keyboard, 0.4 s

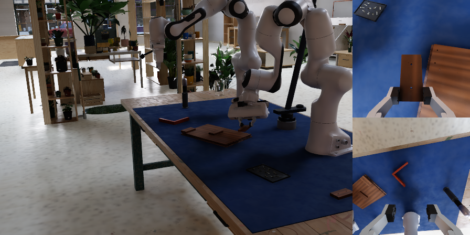R -116 280 2209, 0 100 0, -15 0 99, 50. L 327 519 1753, -22 77 -59, -84 16 51, 36. Camera 610, -1 26 97, 100 3 0

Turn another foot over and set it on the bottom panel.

L> d43 f11 w37 i3 e12 j7 x6
